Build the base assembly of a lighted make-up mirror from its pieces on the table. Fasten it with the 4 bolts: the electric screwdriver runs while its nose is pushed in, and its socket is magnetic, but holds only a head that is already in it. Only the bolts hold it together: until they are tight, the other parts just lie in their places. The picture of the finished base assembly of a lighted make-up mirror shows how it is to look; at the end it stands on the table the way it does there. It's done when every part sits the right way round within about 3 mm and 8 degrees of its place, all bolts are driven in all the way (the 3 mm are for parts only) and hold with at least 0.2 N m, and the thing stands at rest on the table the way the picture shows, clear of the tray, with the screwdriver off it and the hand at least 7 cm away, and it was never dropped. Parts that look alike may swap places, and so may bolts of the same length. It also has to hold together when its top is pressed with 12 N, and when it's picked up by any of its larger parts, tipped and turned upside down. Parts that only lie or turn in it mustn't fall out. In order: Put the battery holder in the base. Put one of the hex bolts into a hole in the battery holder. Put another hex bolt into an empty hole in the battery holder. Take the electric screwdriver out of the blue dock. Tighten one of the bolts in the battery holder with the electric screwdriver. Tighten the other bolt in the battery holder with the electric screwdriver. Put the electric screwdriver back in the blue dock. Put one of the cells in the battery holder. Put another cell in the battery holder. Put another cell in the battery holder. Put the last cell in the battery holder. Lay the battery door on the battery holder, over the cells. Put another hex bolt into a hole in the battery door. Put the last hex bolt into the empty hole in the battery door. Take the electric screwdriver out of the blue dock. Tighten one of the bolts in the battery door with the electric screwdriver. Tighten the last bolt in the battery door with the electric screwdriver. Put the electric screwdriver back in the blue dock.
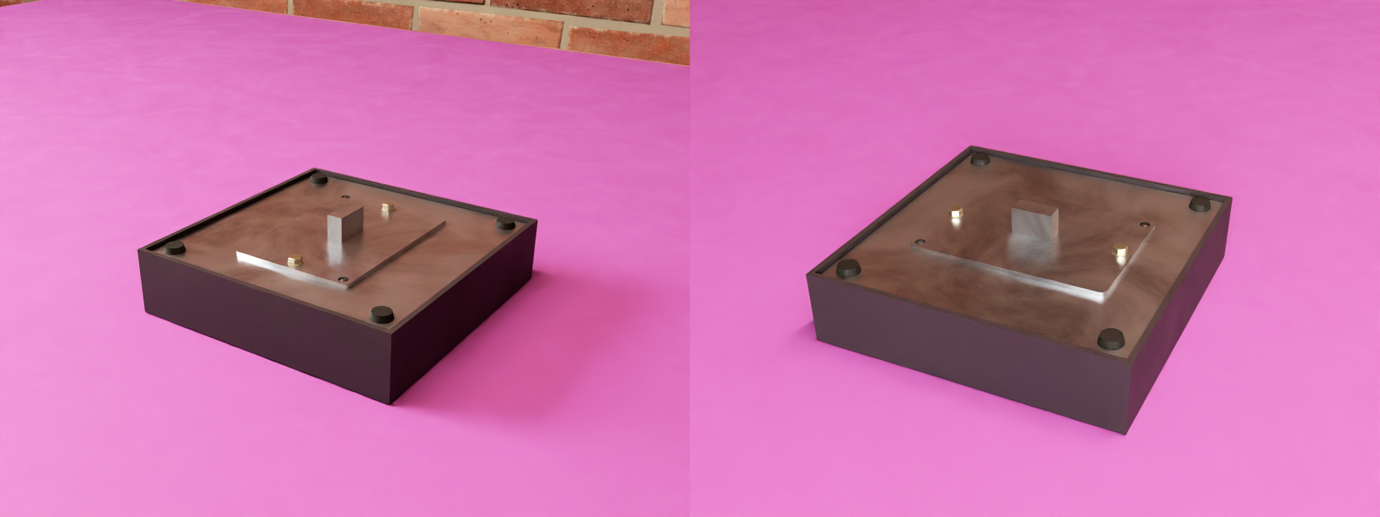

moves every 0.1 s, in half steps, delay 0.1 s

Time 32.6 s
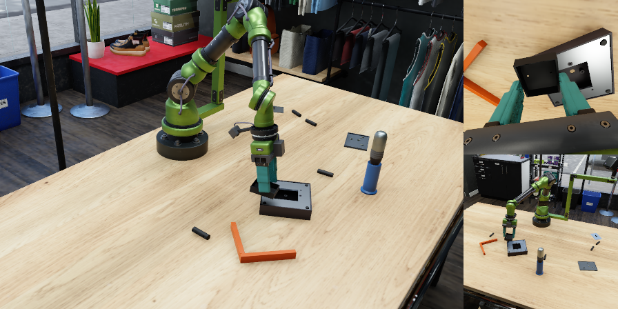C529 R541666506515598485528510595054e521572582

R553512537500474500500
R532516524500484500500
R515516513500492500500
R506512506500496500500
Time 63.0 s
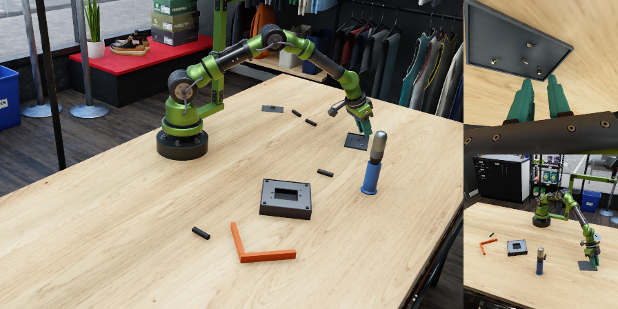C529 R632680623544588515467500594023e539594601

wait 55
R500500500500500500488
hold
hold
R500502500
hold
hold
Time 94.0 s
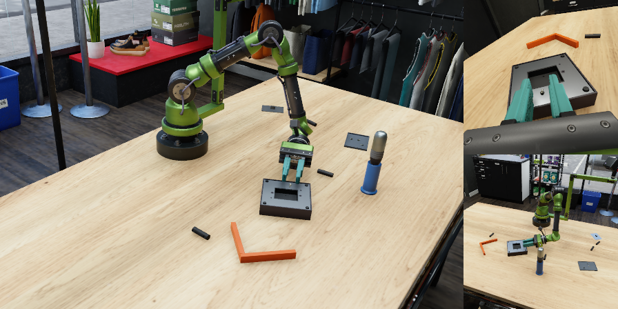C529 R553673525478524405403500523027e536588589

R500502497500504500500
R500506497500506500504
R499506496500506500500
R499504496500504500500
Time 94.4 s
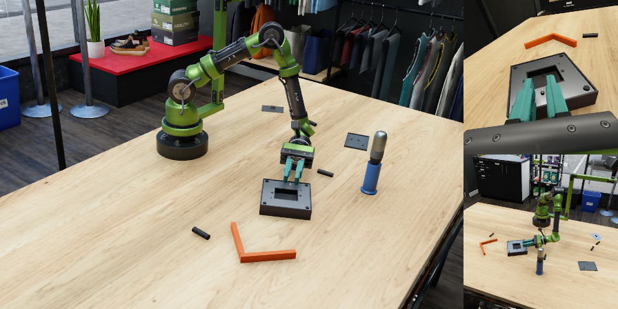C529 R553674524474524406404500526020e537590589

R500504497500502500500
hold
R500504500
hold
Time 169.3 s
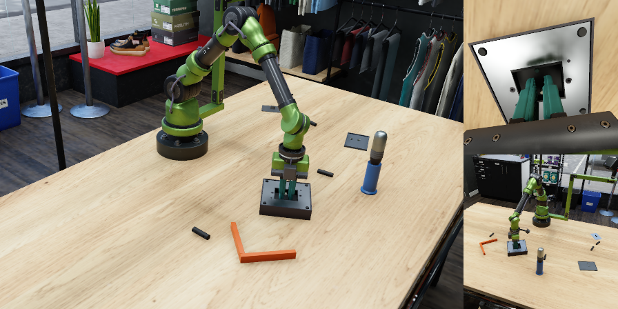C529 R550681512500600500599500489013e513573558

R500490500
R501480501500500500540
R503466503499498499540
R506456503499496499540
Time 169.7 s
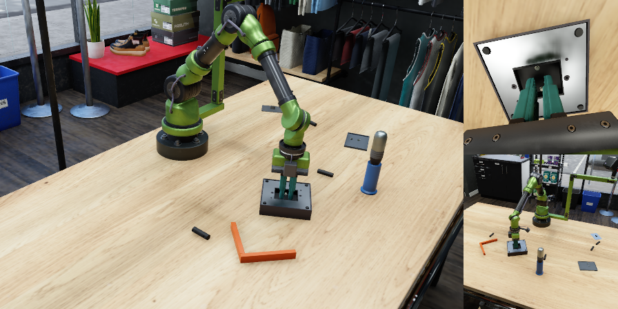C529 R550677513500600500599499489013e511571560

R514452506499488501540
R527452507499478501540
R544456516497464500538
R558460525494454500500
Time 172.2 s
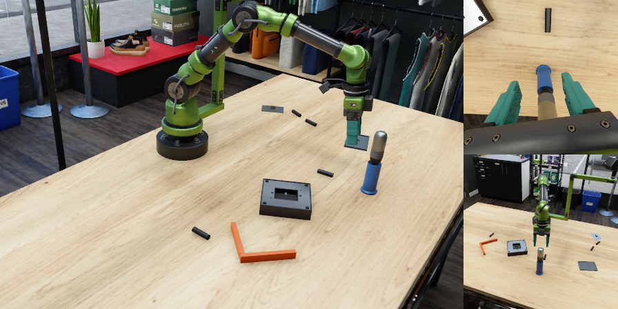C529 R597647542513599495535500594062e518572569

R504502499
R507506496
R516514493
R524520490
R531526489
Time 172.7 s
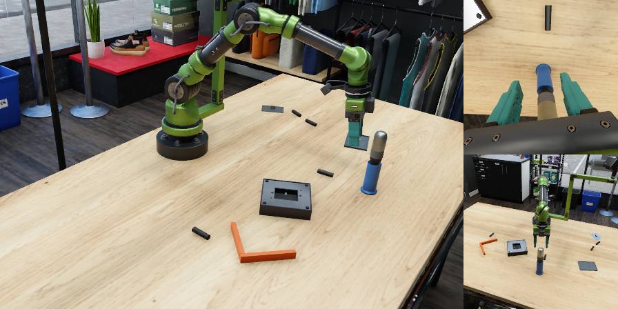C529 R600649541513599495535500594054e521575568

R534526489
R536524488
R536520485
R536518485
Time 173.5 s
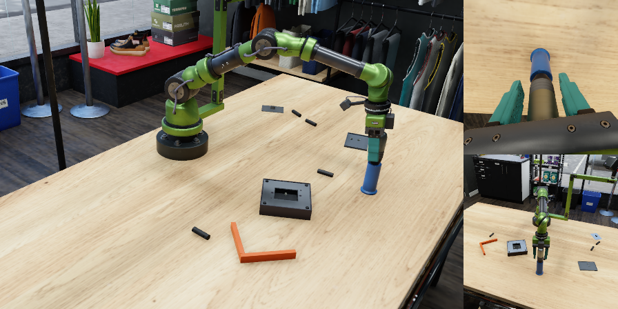C529 R613658536513599495535500594054e533591564

R507504499
R503502500
hold
R500500500500500500460
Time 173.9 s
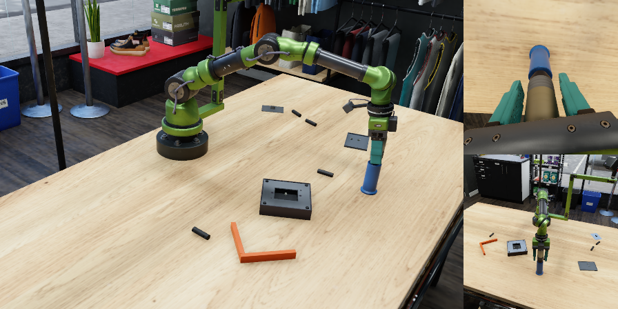C529 R614659536513599495535500594054e534592564

R500500500500500500460
R500500500500500500460
R500500500500500500460
R500500500500500500490
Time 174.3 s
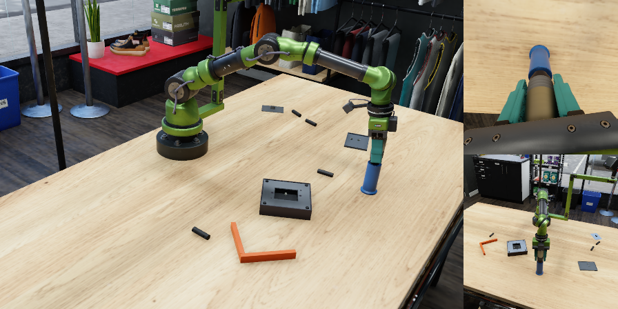C529 R614659536513599495535500594039e534592564

R500500500500500500490
R500500500500500500490
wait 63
R500498500
hold
R501492499
R501482499
R500470500
R500456500
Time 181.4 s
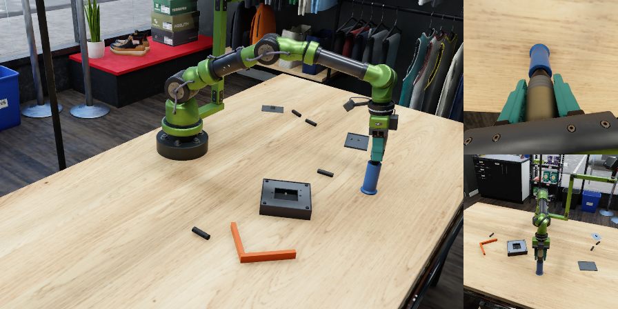C529 R614656536513599495535500594039e534592564

R501442499
R501432501
R500430500
R499436499
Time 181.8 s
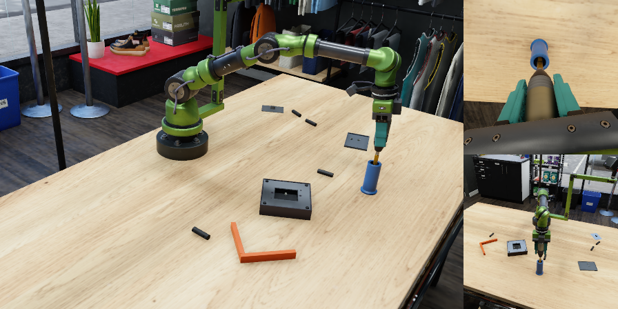C529 R615642536513599495535500594039e534592565

R492448494
R480464486500504500500
R465480473499508499500
R448494461500510500500
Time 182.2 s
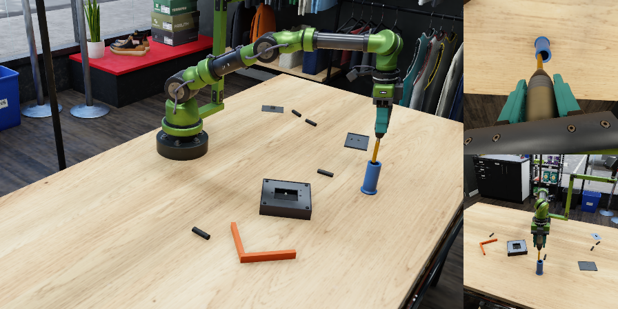C529 R610634532513599494537500593039e531588564

R430504454500512500500
R420512450500514500500
R416514451500516500500
R413514454501516501500
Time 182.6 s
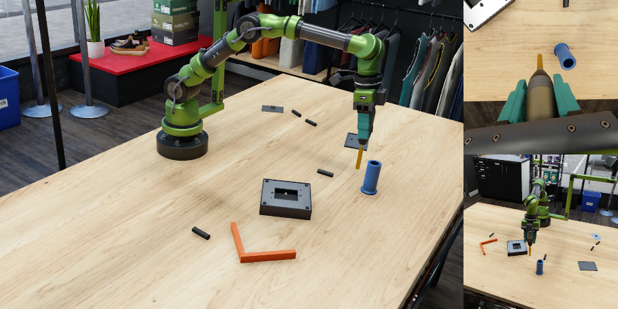C529 R594637522513599493546500589039e518575562

R411514458500516500500
R410516462500516500500
R408518469501518501500
R407518471501518501500
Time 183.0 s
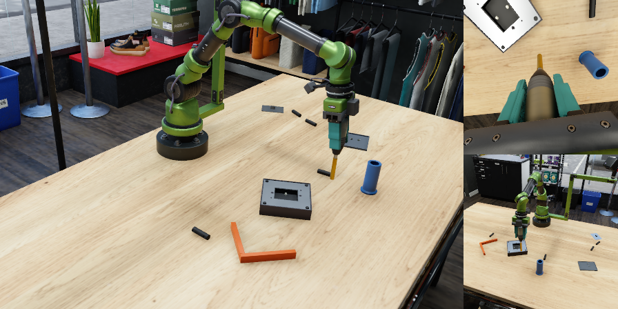C529 R575640514512599492557500582039e507567563

R407518473499516501500
R410518479499516501500
R421520485500514500500
R442520489500510500500
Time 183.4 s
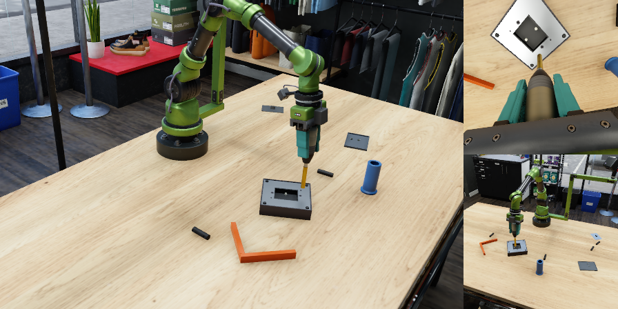C529 R556645509511599490567500575039e497562565

R463520494501506501500
R482520498
R493516498
R500510500
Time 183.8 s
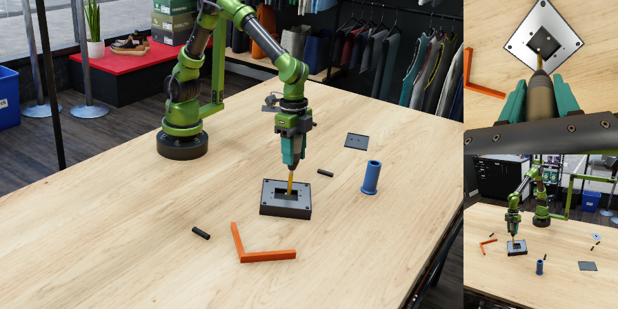C529 R551649508510599491568500573039e496562565

hold
hold
R500498500
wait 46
R499500501
R496502504
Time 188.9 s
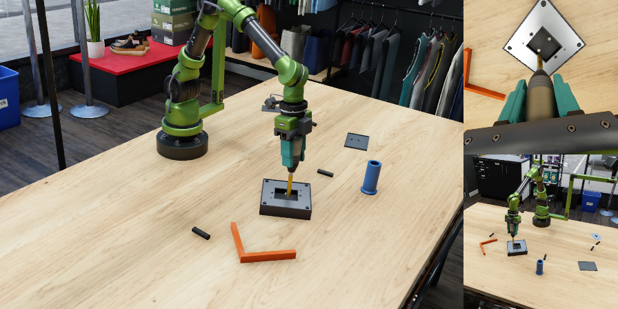C529 R551650508510599491568500573039e496562565

R493506507
R493510507
R494510506
R497508503
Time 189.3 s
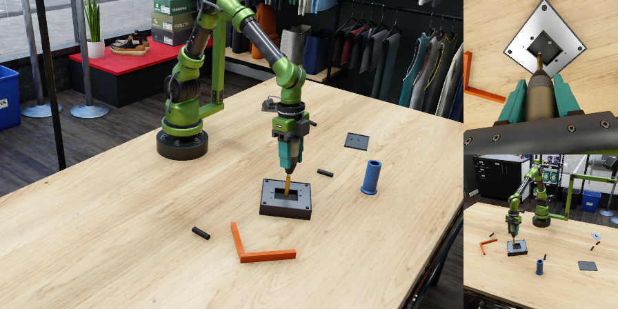C529 R550652509510599491568500573039e496561566

R500506500
R500506497
R500504497
R501502499
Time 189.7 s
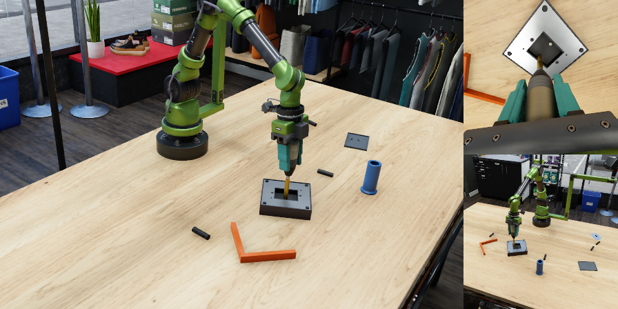C529 R550654509510599491568500573039e496562565

R501502499
R501502499
R500502500
R500502500
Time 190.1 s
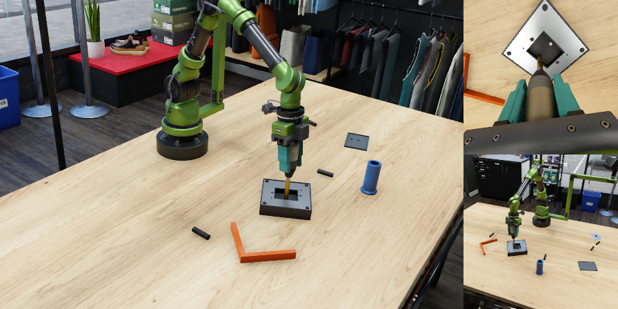C529 R550655509510599491568500573039e496562565

hold
hold
hold
R500498500
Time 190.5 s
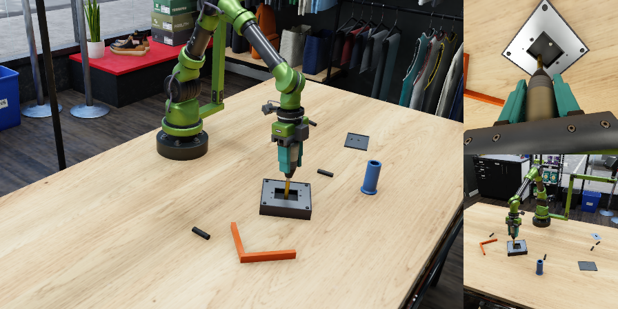C529 R550655509510599491568500573039e497562564

R500496500
R500494500
R500494500
R499494501
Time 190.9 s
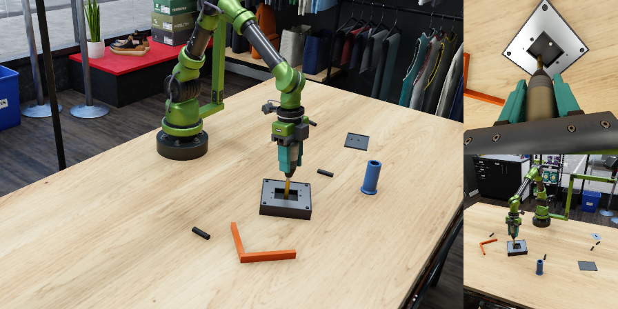C529 R550654509510599491568500573039e496562565

hold
hold
R500500500
R500502500
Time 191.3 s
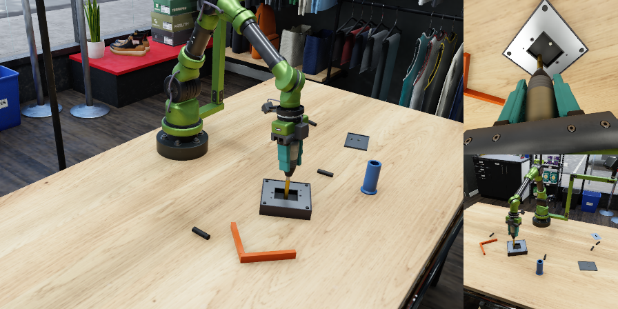C529 R550654509510599490568500573039e496562565

R500504500
R501504501
R501502501
R500504500
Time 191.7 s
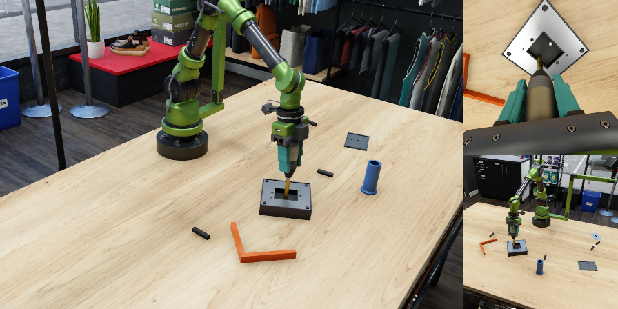C529 R550655509510599490568500573039e497562565

R500506500
R500508500
R500508500
R500508500
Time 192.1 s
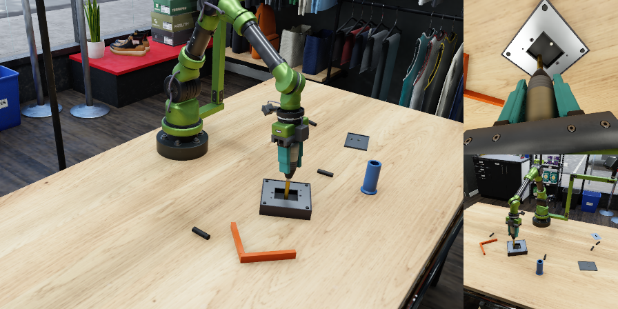C529 R550655509510599491568500573039e497562564

R500510500
hold
hold
R499508501
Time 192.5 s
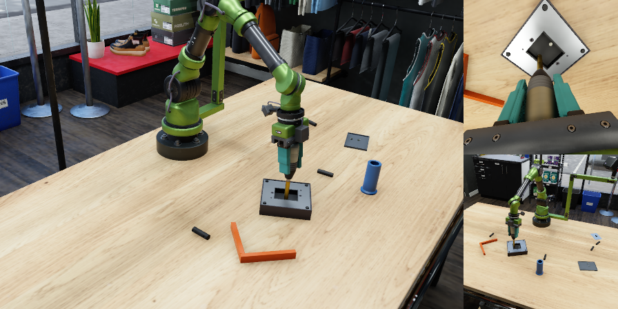C529 R550656509510599491568500573039e497562564

hold
hold
R500508500
R500510500
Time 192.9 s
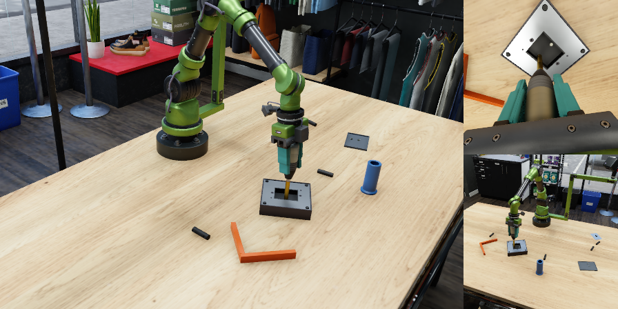C529 R550656509510599490568500573039e497562564

hold
hold
hold
hold
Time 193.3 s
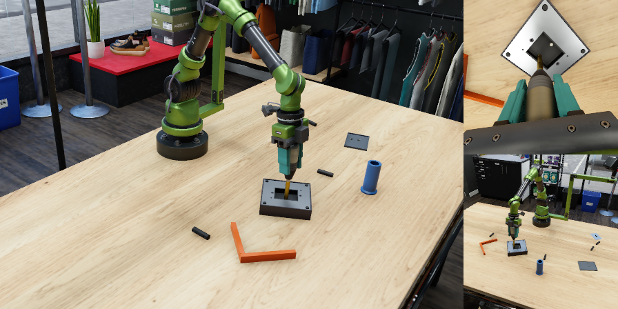C529 R550656509510599491568500573039e497562564

hold
hold
hold
hold
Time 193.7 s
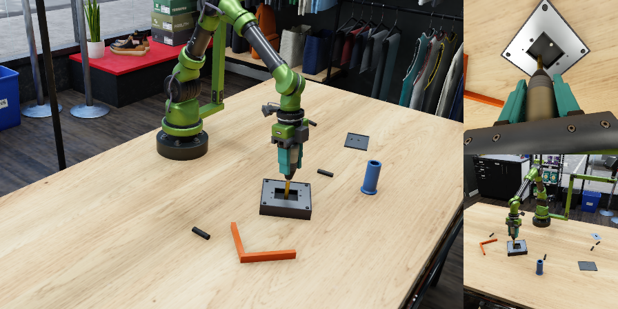C529 R550656509510599491568500573039e497562564

R500510500
hold
hold
hold
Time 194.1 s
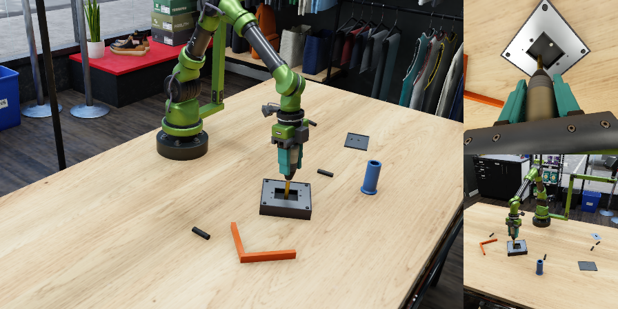C529 R550656509510599491568500573039e497562564

hold
hold
hold
R499508501
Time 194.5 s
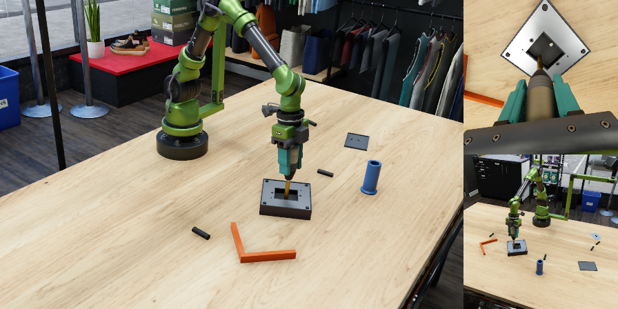C529 R550657509510599491568500573039e497562564

hold
hold
R499508499
hold
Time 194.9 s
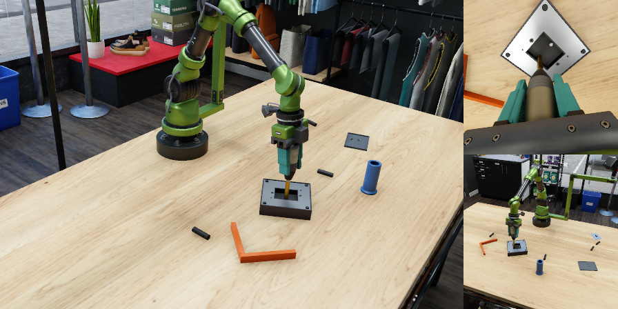C529 R550657509510599491568500573039e497562564

hold
hold
hold
hold
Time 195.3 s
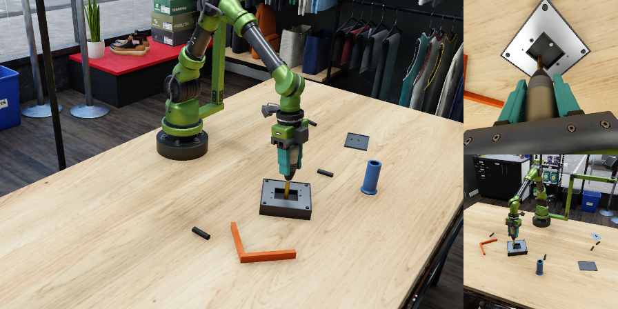C529 R550657509510599491568500573039e497562564

hold
hold
hold
hold
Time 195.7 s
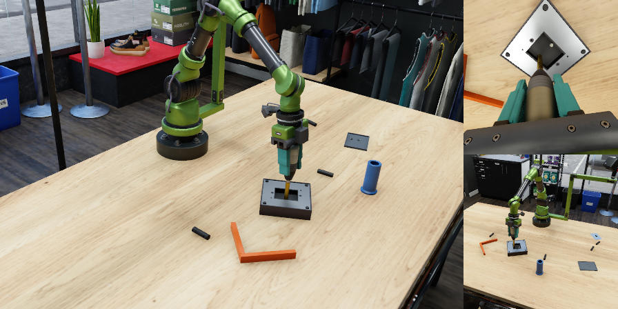C529 R550657509510599491568500573039e497562564

hold
hold
hold
hold
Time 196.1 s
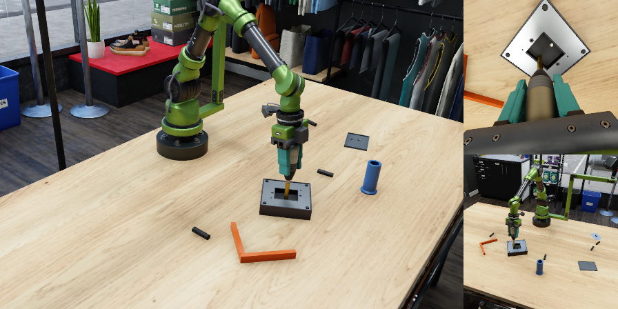C529 R550657509510599491568500573039e497562564

hold
hold
hold
hold
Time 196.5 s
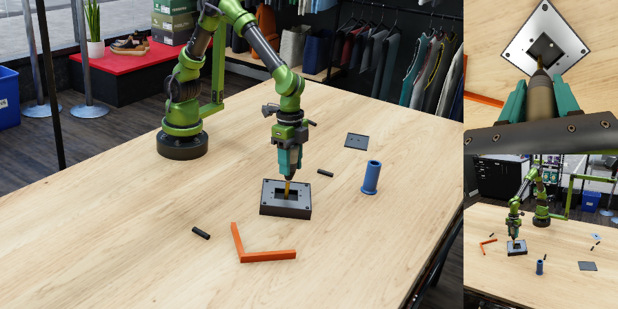C529 R550657509510599491568500573039e497562564

hold
hold
hold
hold
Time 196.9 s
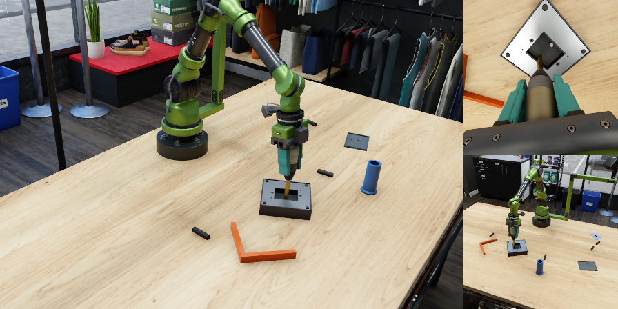C529 R550657509510599491568500573039e497562564

R500504500
R500500500
R500496500
R500492500
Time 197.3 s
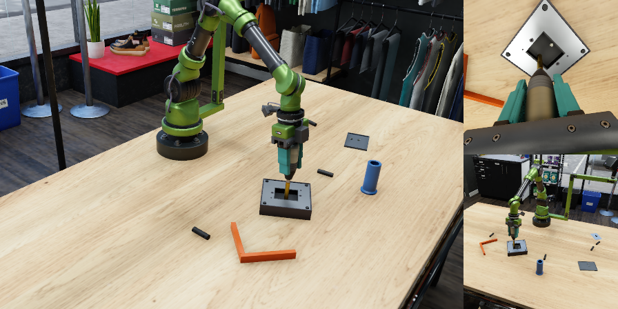C529 R550656509510599491568500573039e497562564

R500486500
R501478501
R503474506
R504478513
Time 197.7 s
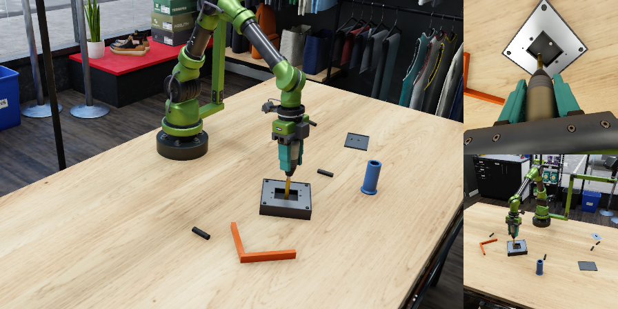C529 R550653510510599491568500573039e496561565

R507482521
R510488527
R510492527
R508496523
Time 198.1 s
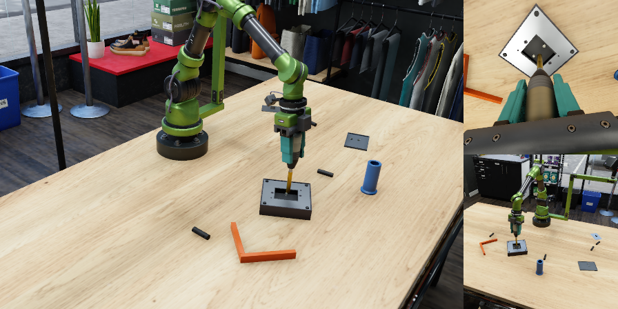C529 R552650515510599490568500573039e495560568

R505498514
R503500506
hold
hold
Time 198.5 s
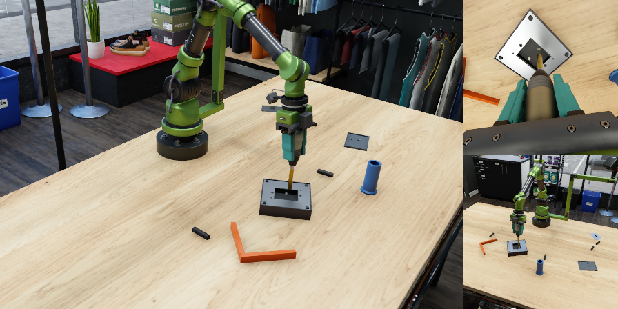C529 R553650516510599491568500573039e495560569

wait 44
R499498501
R497500503
R496502504
R494504506
R493508507
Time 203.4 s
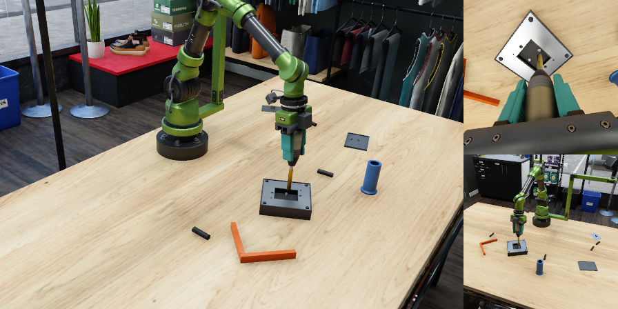C529 R552651517510599491568500573039e494560570

R494512506
R497512503
R499508501
R499506501
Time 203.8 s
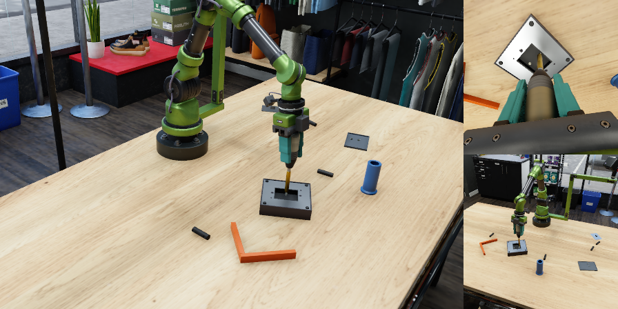C529 R551653518510599490568500573039e494560569

R500504500
R501504499
hold
R500502500
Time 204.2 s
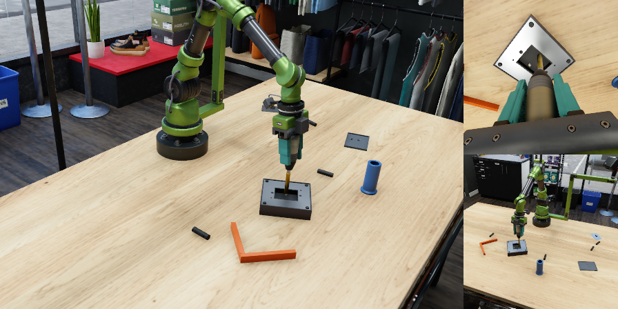C529 R551654518510599491568500573039e495560569

hold
R500504500
hold
R500500500
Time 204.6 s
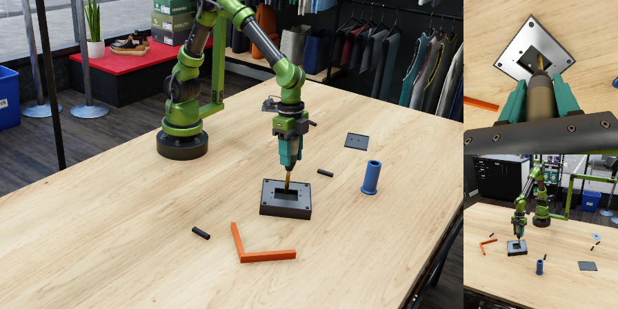C529 R551655518510599491569500573039e495560569

R499498501
hold
R499496501
R499494499
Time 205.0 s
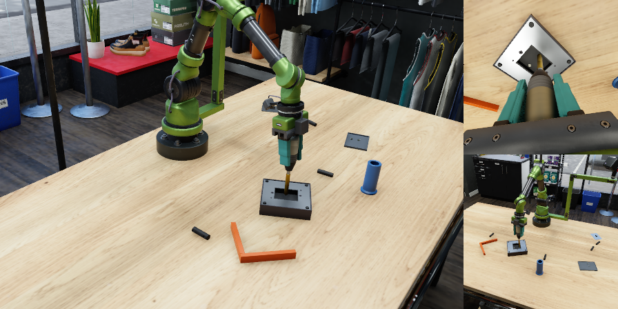C529 R551655518510599490568500573039e494560569

R499494499
hold
R500496500
hold
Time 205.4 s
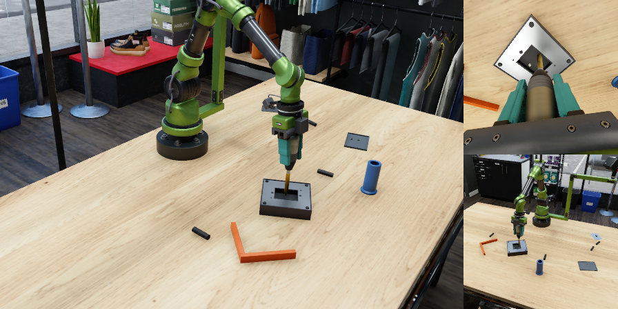C529 R551654518511599491568500573039e494560569

R500500500
R500502500
R500504500
R500504500
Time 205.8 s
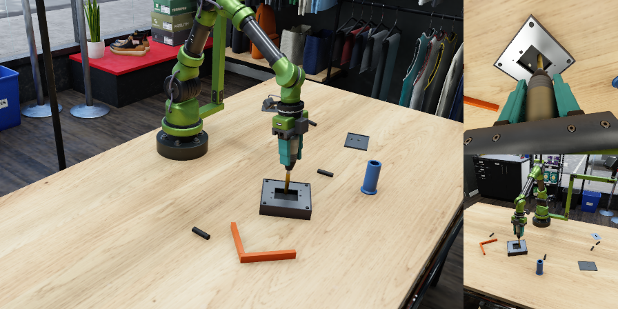C529 R551655518510599491568500573039e495560569

R500504500
R500504500
R500506500
R500508500
R499508501
R499508501
